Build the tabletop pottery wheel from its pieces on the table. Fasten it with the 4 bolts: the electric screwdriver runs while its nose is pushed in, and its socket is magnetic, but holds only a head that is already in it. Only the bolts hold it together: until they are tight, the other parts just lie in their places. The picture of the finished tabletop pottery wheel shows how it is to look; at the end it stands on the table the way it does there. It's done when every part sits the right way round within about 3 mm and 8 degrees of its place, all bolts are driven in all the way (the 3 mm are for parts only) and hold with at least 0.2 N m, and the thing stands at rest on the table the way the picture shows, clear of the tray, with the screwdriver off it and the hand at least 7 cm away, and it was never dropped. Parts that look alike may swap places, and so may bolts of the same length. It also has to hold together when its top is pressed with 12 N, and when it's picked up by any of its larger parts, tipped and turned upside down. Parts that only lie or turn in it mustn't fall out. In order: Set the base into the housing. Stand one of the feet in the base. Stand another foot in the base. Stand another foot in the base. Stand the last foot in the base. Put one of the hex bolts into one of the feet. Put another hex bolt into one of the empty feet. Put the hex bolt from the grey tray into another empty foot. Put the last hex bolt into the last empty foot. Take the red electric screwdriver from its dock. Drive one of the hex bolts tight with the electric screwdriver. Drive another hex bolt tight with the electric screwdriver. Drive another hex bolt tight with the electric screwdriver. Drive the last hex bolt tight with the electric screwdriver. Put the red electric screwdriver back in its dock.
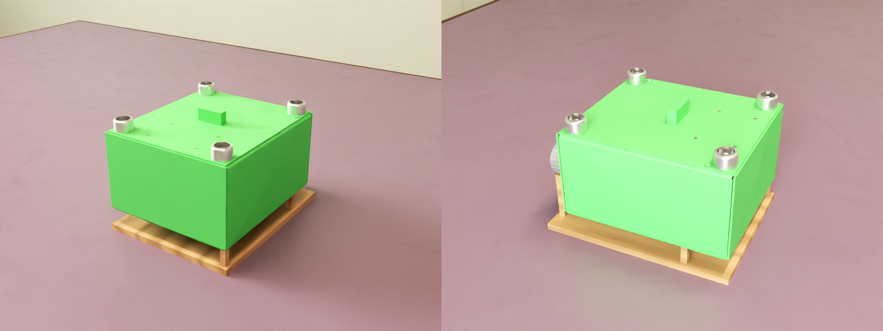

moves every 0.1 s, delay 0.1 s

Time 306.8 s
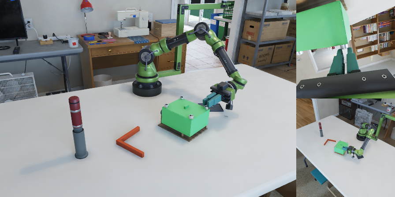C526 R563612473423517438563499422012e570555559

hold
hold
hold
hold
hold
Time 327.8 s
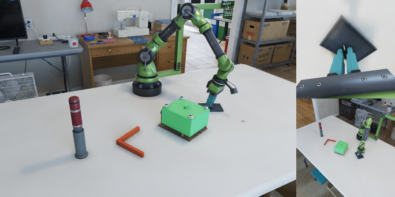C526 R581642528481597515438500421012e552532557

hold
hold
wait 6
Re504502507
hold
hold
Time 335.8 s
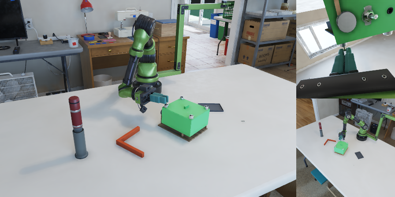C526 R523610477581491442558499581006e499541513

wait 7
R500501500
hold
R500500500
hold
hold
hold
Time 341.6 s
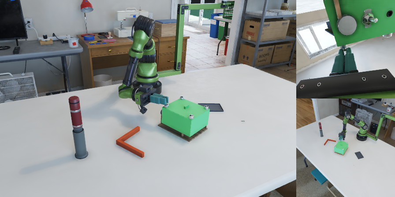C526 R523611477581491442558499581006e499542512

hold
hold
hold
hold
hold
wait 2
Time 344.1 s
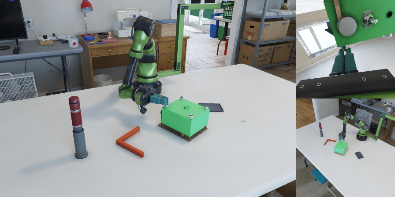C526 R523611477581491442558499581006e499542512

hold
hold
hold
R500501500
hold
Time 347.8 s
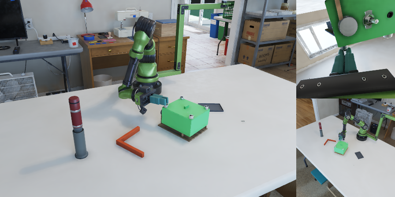C526 R523611477581491442558499581006e500542511

hold
hold
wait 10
R500500500500500500514
R500500500500500500506
hold
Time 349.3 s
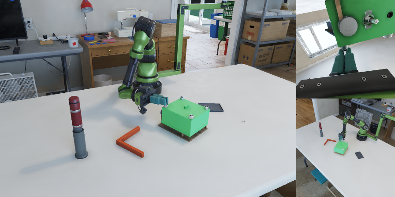C526 R523611477581491442558499581014e500542511

hold
hold
hold
hold
hold
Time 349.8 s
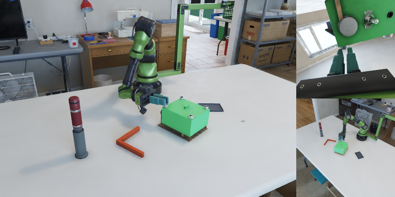C526 R523611477581491442558499581012e500542511

hold
hold
hold
hold
hold
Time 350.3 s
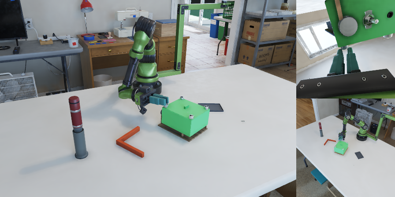C526 R523611477581491442558499581012e500542511

hold
hold
hold
hold
hold
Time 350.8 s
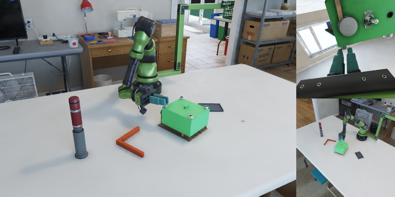C526 R523611477581491442558499581012e500542511

hold
hold
hold
hold
hold
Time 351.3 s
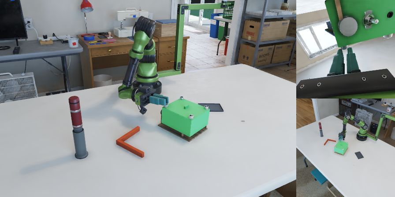C526 R523611477581491442558499581012e500542511

hold
hold
hold
hold
hold
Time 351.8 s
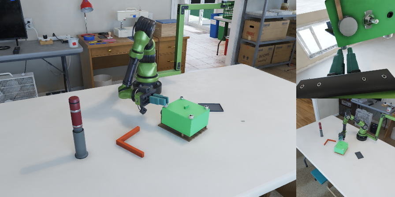C526 R523611477581491442558499581012e500542511

hold
hold
hold
hold
hold
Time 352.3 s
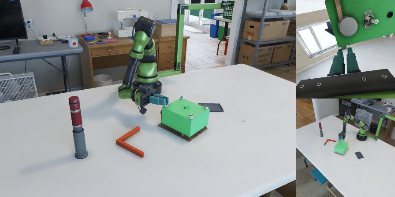C526 R523611477581491442558499581012e500542511

hold
hold
hold
hold
hold
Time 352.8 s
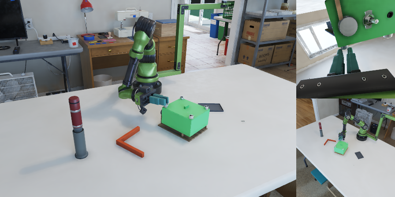C526 R523611477581491442558499581012e500542511

hold
hold
hold
hold
hold
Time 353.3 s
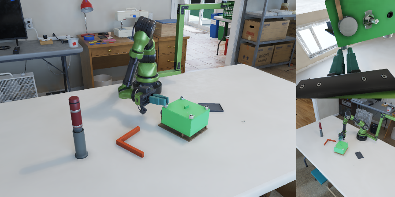C526 R523611477581491442558499581012e500542511

hold
hold
hold
hold
hold
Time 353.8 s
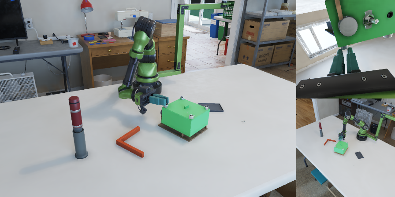C526 R523611477581491442558499581012e500542511

hold
hold
hold
hold
hold
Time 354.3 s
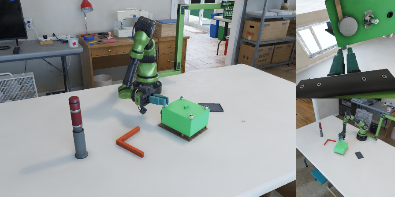C526 R523611477581491442558499581012e500542511

hold
hold
hold
hold
hold
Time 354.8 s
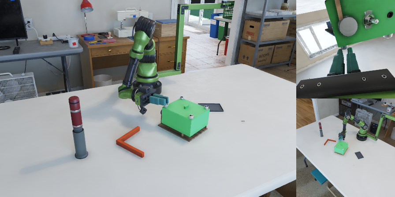C526 R523611477581491442558499581012e500542511

hold
hold
hold
hold
hold
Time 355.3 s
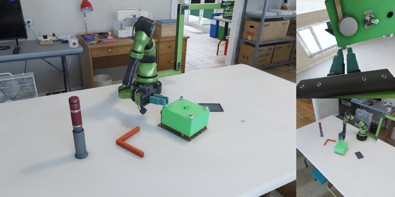C526 R523611477581491442558499581012e500542511

hold
hold
hold
hold
hold
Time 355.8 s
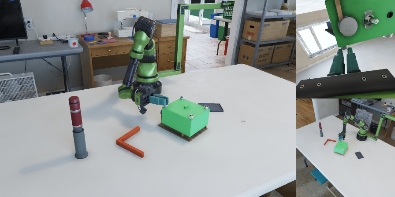C526 R523611477581491442558499581012e500542511

hold
hold
hold
hold
hold
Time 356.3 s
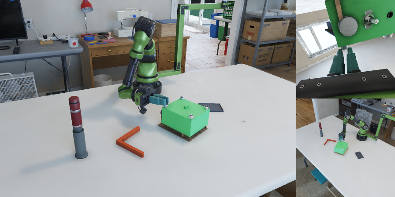C526 R523611477581491442558499581012e500542511

hold
hold
hold
hold
hold
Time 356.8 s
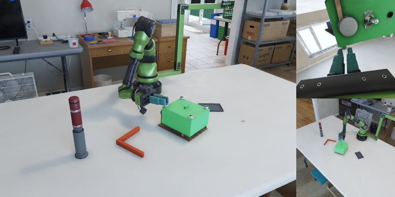C526 R523611477581491442558499581012e500542511

hold
hold
hold
hold
hold
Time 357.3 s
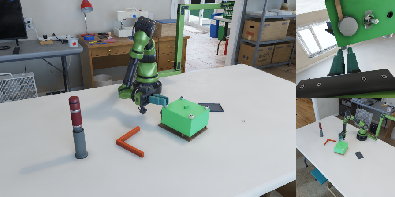C526 R523611477581491442558499581012e500542511

hold
hold
hold
hold
hold
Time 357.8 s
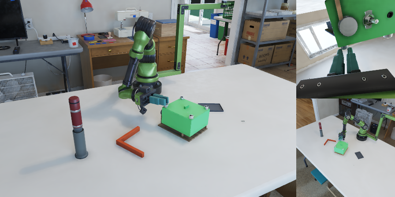C526 R523611477581491442558499581012e500542511

hold
hold
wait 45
R500499500
R500496500
R502490501499499501500
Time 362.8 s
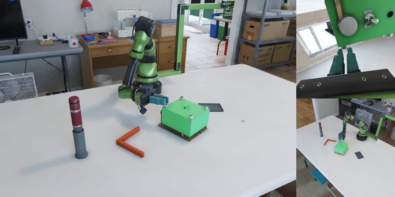C526 R523611477581491442558499581012e500542512

R506482502496496502500
R511474503493493505500
R518468506489489507500
R523468509485486509500
R525474511483484510500
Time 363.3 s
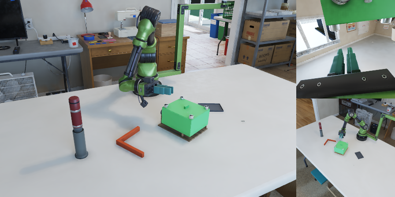C526 R530597479590492457544518588012e506531523

R526481513482483509500
R525487513480483508500
R524492514480484507500
R523495515479484507500
R522497515479483506500
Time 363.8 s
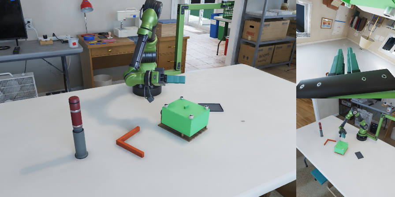C526 R544590487599497489510555583012e508526529

R520498515479483504500
R518499515479483503500
R516500515479483503500
R515501514479483502500
R515502514479483501500
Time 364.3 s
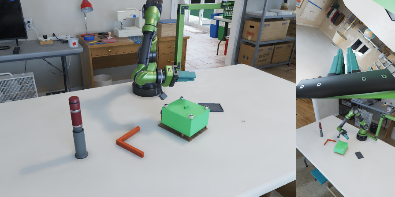C526 R553590494598505518485581557012e509525530

R513502513479483500500
R512503513479483499500
R511504512480483497500
R510505512480483497500
R508505511480483496500
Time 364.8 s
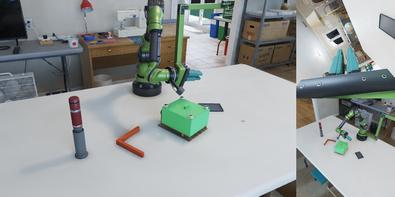C526 R560591501588516545476596514012e510526529

R508504511480482496500
R507505509480482495500
R507506508481482494500
R507507507482482494500
R506508506482481493500
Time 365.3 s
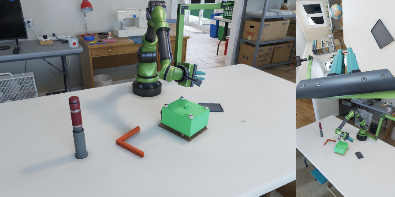C526 R565595507569531565490594467012e512527528

R505509505482481492500
R505509504482481492500
R505509503483481492500
R505508502484480492500
R506508501484480491500
